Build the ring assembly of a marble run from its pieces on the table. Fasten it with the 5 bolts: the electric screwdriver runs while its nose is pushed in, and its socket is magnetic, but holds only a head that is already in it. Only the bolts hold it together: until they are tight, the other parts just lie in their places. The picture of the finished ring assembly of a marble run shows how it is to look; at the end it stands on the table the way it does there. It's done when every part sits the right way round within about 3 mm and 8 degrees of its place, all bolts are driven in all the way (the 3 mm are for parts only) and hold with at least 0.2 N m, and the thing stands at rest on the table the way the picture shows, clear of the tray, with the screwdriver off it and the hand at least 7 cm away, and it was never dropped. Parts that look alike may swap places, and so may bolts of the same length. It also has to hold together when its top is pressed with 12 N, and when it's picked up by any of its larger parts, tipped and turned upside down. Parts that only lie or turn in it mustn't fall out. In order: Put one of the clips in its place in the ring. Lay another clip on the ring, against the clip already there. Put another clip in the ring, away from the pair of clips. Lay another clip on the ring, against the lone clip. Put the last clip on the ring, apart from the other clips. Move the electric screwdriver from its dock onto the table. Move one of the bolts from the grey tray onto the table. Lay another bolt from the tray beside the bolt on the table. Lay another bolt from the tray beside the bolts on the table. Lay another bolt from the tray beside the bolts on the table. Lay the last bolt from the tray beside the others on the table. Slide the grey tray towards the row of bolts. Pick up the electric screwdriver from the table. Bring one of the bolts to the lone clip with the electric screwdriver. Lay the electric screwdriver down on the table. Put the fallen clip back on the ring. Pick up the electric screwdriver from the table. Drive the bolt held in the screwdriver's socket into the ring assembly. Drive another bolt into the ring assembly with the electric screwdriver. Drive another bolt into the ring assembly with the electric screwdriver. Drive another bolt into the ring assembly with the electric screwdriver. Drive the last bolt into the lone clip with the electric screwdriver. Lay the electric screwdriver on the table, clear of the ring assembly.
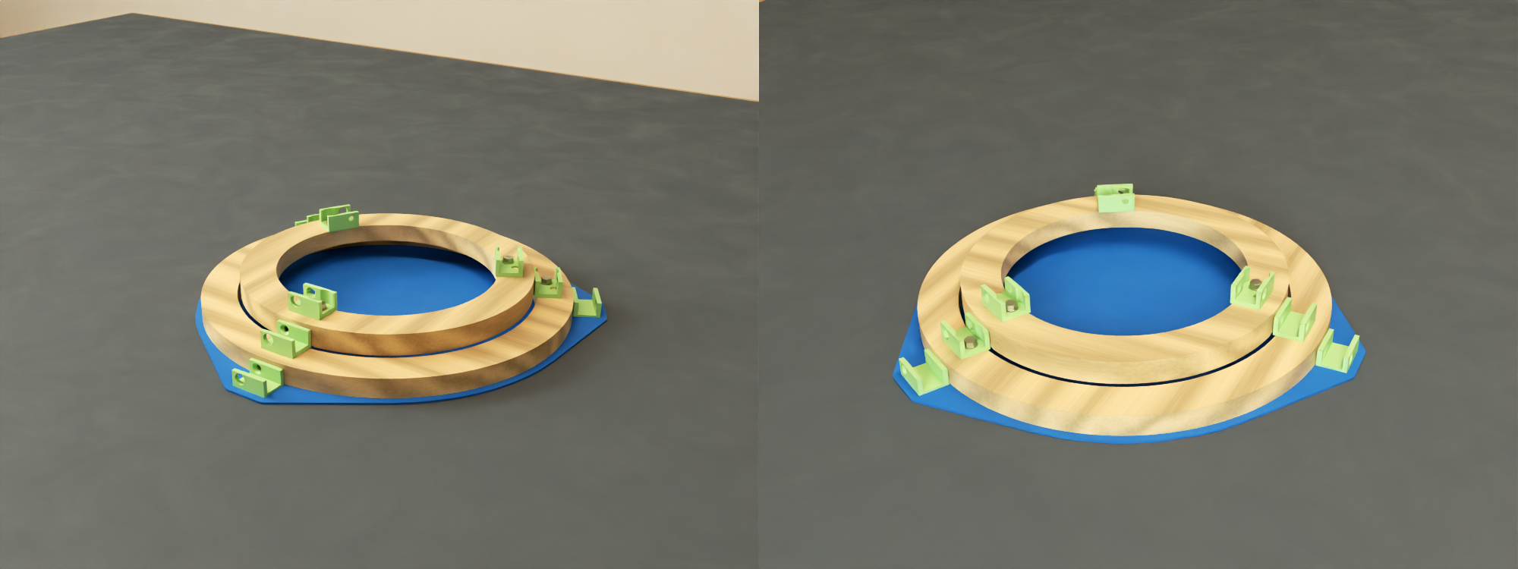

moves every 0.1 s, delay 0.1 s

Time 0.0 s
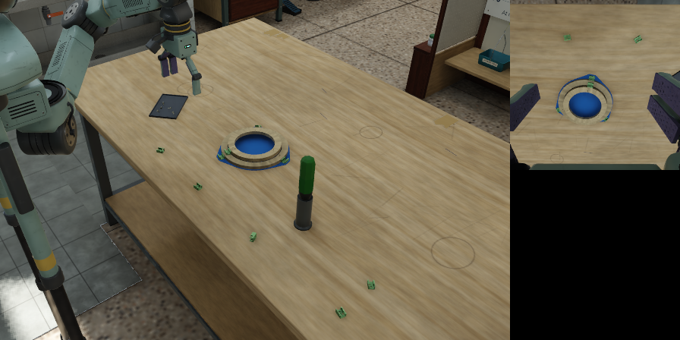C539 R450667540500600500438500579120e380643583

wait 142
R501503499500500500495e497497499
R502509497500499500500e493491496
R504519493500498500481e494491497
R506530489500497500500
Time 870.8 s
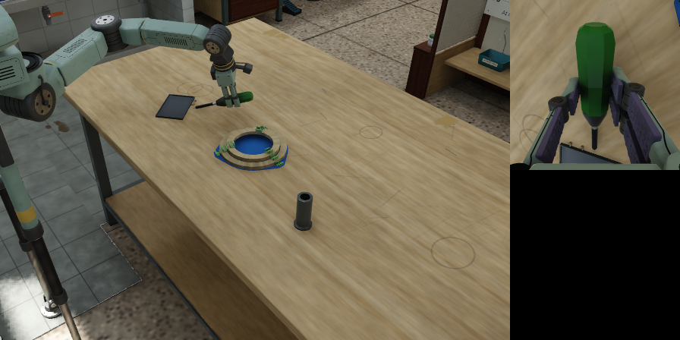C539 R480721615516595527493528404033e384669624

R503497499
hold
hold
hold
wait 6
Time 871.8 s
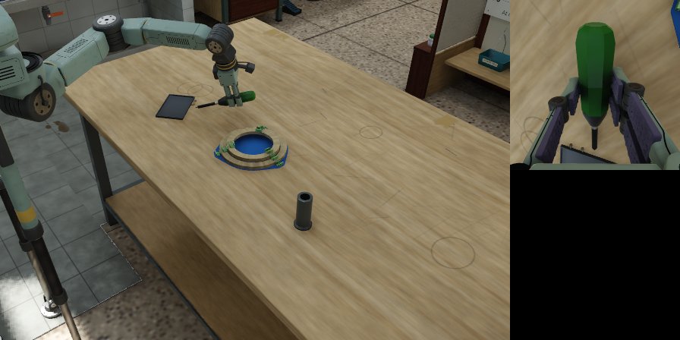C539 R481721615516595527493528404033e384668624

hold
hold
hold
hold
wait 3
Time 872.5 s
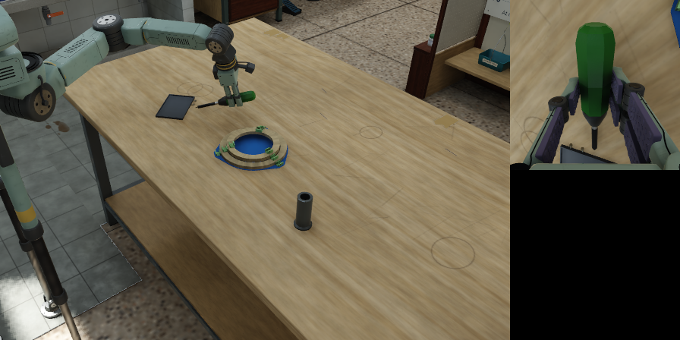C539 R481721615516595527493528404033e384668624

hold
hold
hold
hold
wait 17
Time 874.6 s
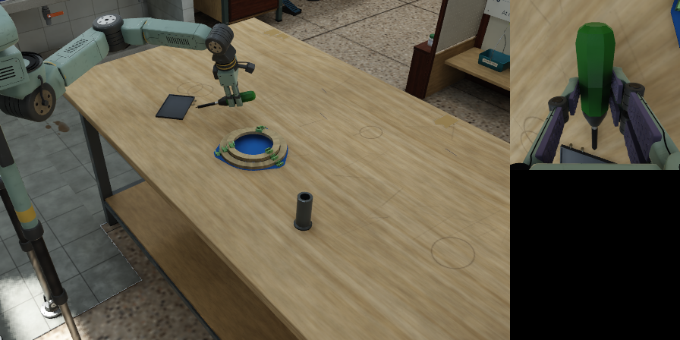C539 R481721615516595527493528404033e384668624

hold
hold
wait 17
R500498500
R500495499
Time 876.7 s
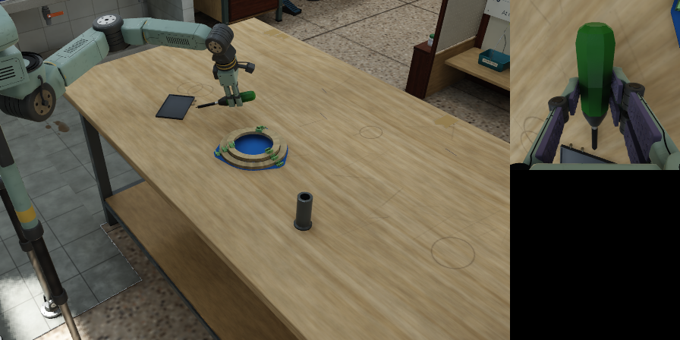C539 R481721615516595527493528404033e384668624

R500491498499500499500
R503485492498498495500
R506479485497495491500
R509474475496492487500
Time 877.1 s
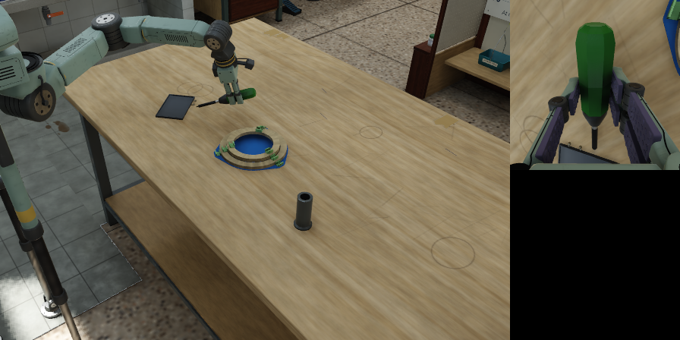C539 R483716612522594525498526403033e383667624

R511472469495490483500
R514472463496489479500
R516472461496489477500
R516470461497490478500
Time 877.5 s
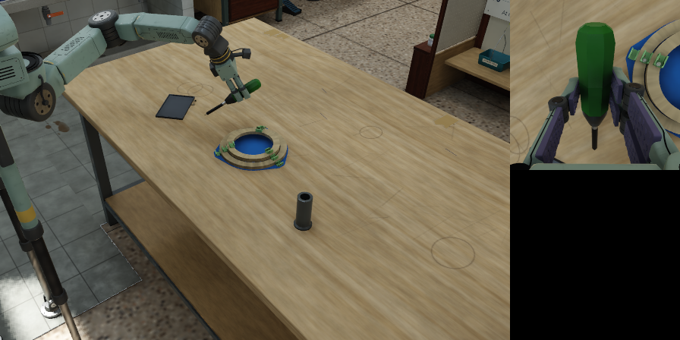C539 R488705598544587524519518403033e382665624

R515467463498490478500
R514467462500490478500e512495492
R512470461502490477500
R512478461504491478500
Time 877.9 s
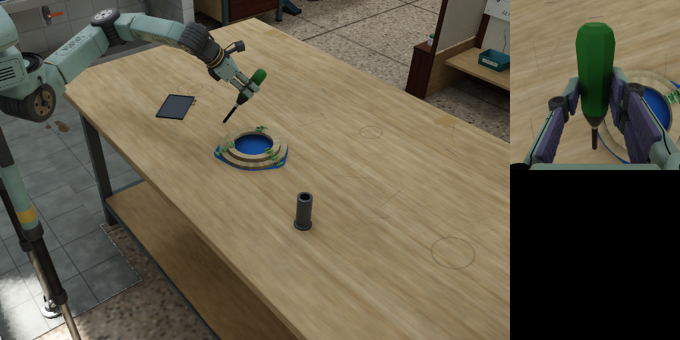C539 R494692582565569532537508407033e386663621

R512484461505491478500
R513491459506491478500
R514494458507491478500
R514498461508492479500e540497465
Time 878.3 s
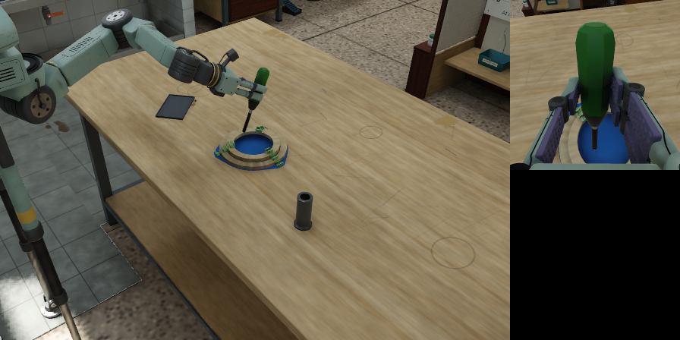C539 R499688566578544546550502413033e399662612

R513500466509492482500e537487461
R509501475508494486500e527484465
R505500484505497491500e516487476
R502500493502499496500
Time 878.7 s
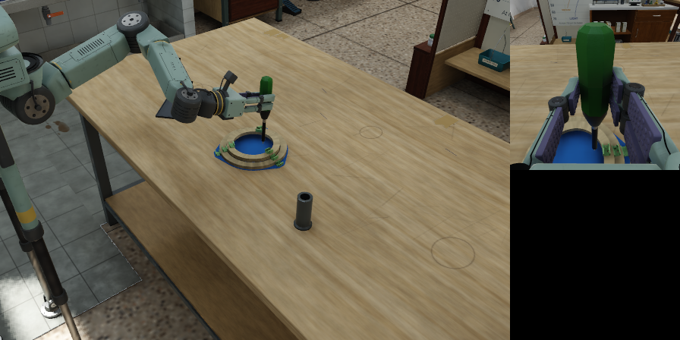C539 R503688555580522556557500418033e411657598

hold
hold
hold
hold
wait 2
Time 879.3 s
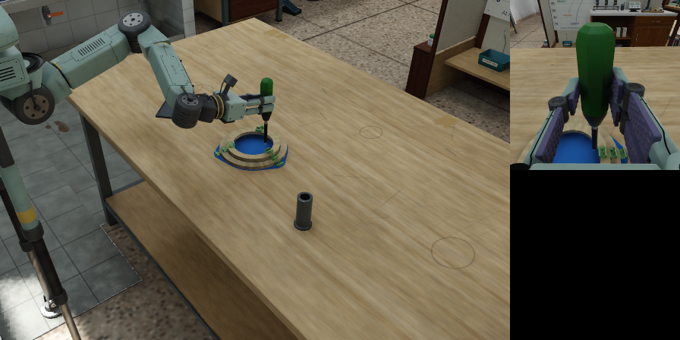C539 R504688555580521556557500418033e412657598

hold
R500499499500499499500
hold
hold
hold
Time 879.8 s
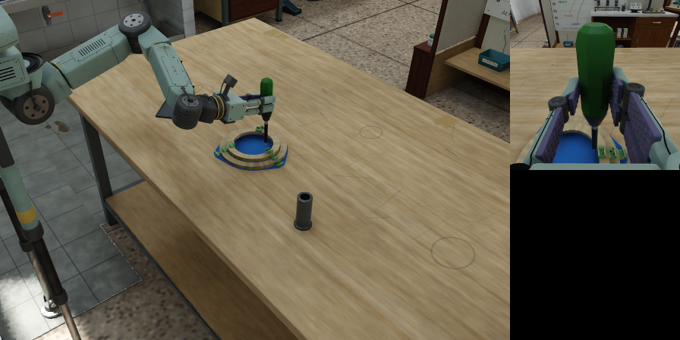C539 R504688555580521557558499419033e412657597

hold
hold
hold
hold
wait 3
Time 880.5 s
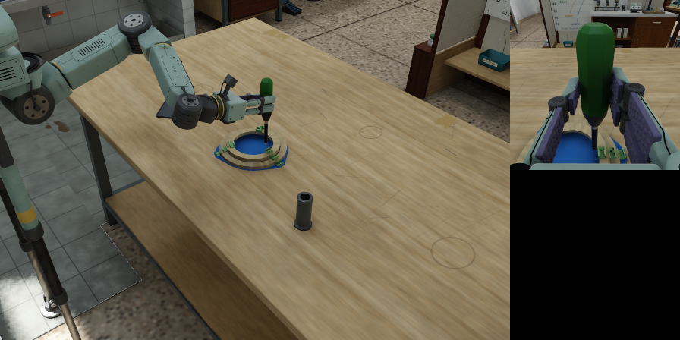C539 R504688554580521557558499419033e412657597

hold
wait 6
R501500500
R503500499
R505501497
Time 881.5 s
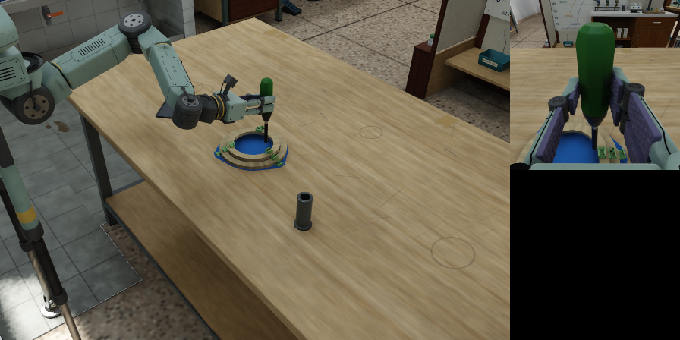C539 R504688555580521557558499419033e412657597

R506502495
R506505495
R505507497
R503507498501501500500
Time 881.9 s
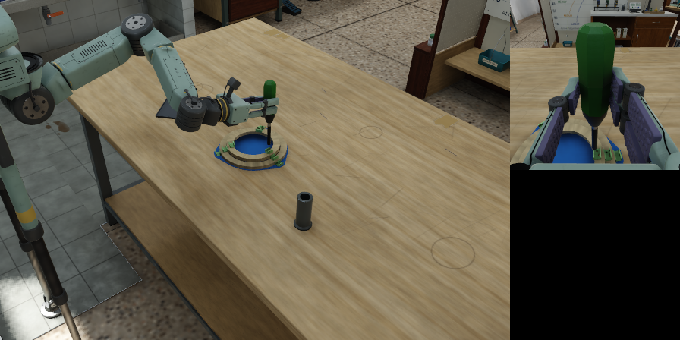C539 R507690553580521557558499419033e414659595

R501505499
R499503499
R499502500
Re500494497
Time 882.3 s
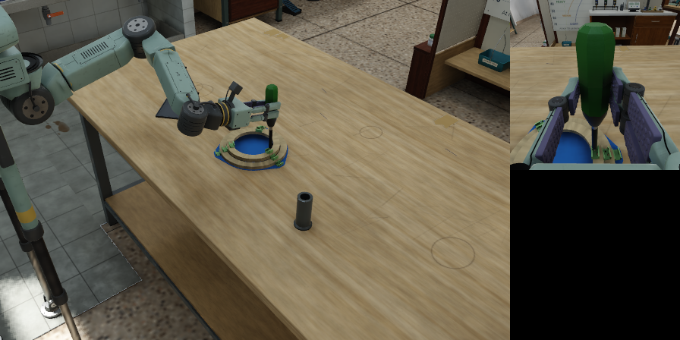C539 R507692552580520556557500418033e415659595

R500501500e500491496
hold
hold
hold
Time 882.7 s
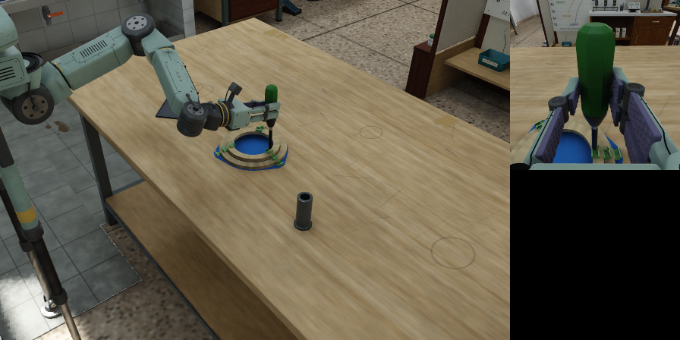C539 R507692552580520556557500418033e415657594

hold
hold
R500501500
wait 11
R501500500
hold
R500499500
hold
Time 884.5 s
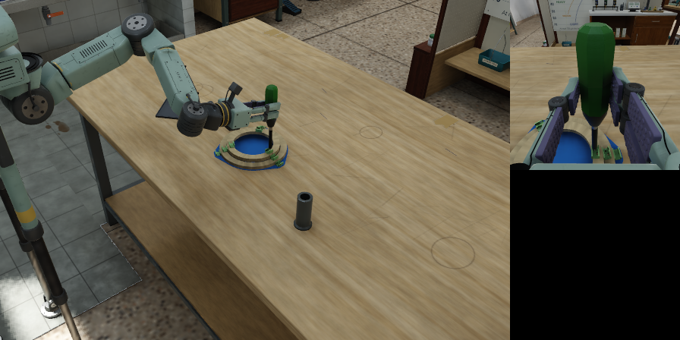C539 R507692552580520556557500418033e415657594

R499499499
hold
R499499498
R500500499
R501500499
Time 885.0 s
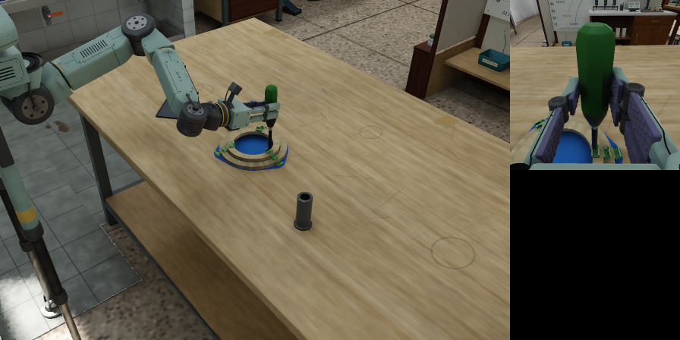C539 R507692552580520556557500418033e415657594

R502500500
hold
R501500501
R500500502
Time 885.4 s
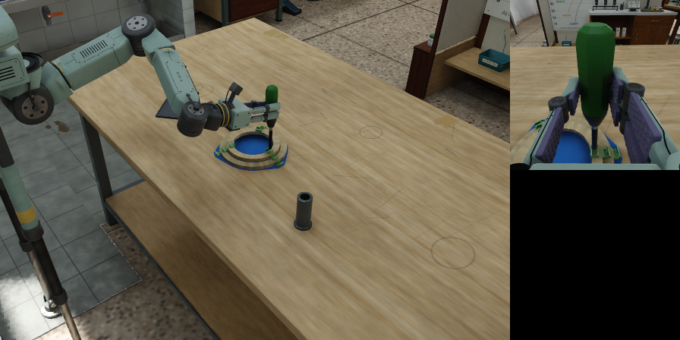C539 R507692552580520556557500418033e415657594

hold
R498499501
R499499500
R499500499
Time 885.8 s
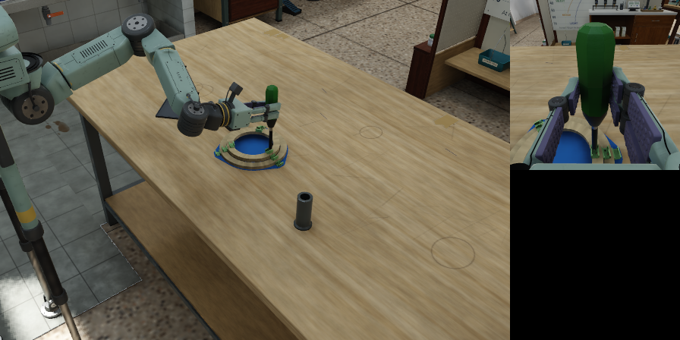C539 R507693552580520556557500418033e415657594

hold
hold
hold
hold
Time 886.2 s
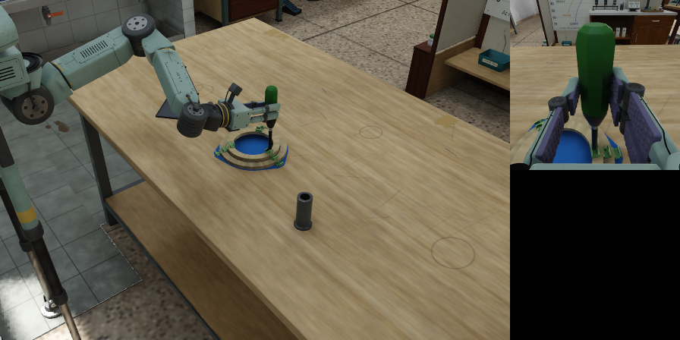C539 R507693552580520556557500418033e415657594

Re503541510
hold
hold
R500498499500500499500
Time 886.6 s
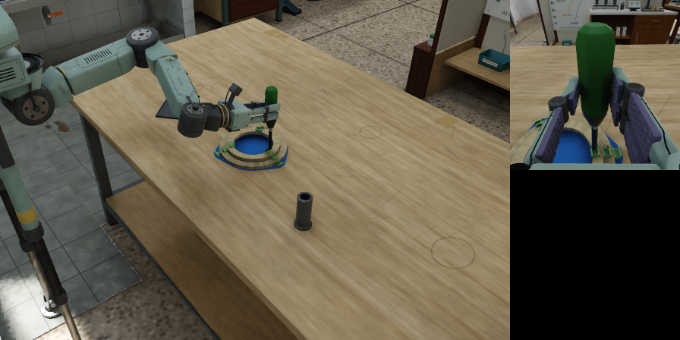C539 R507693552580520556557500418033e415668597

hold
hold
R500499500
hold
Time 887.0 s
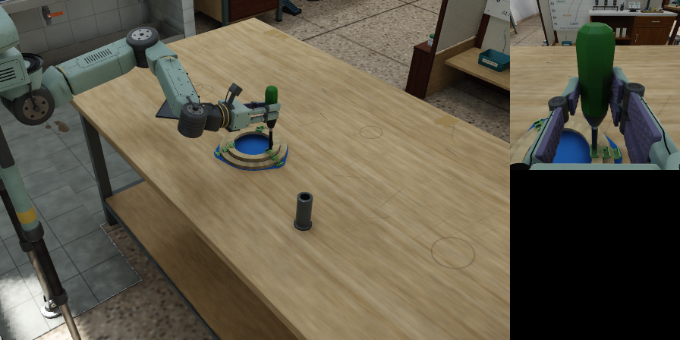C539 R507693552580520556558499418033e416668597

hold
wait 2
R500500500
R500501499e500494498
Re500490497
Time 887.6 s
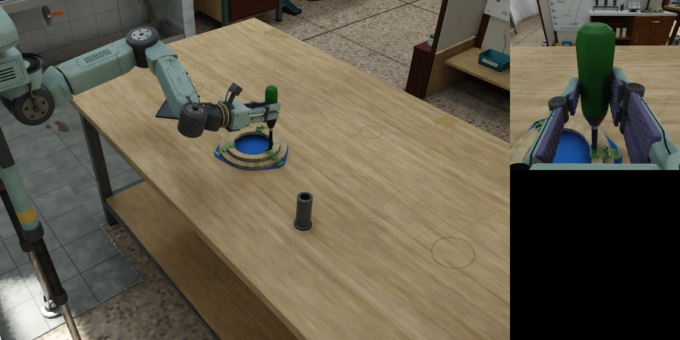C539 R507693552580520556558499418033e416667596

R499500499e500488497
R499500500
hold
R500500500
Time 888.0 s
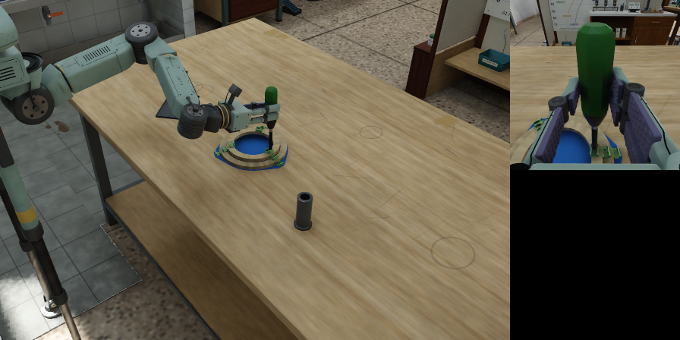C539 R507693552580520556558499418033e415664596

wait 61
Re500496499
R499500500e499492498
Re498489498
R499500501e498489498
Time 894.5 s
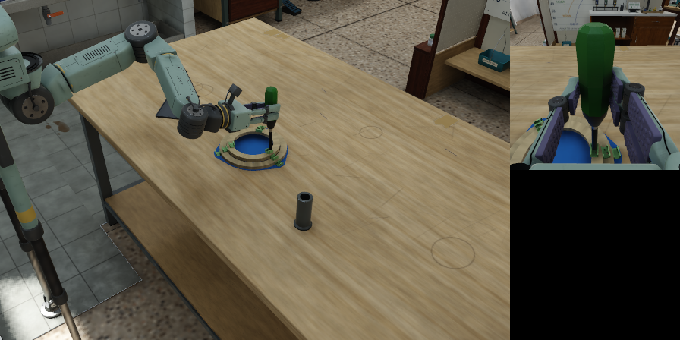C539 R507693552580520556558499418033e415662595

R499500501e499488498
Re499489497
R499500500e499489496
R500500500e499490496
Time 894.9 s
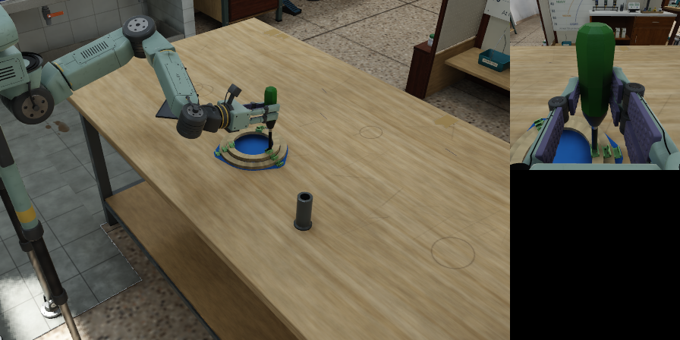C539 R507693552580520556557499418033e415657594

hold
Re500495497
hold
hold
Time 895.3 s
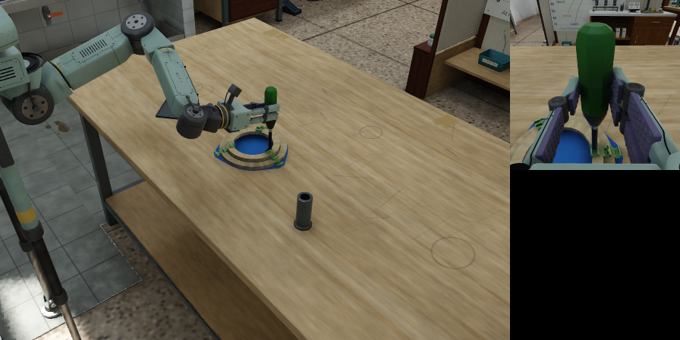C539 R507693552580520556558499418033e415655593

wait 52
R500501500
R500502500
hold
R500503500
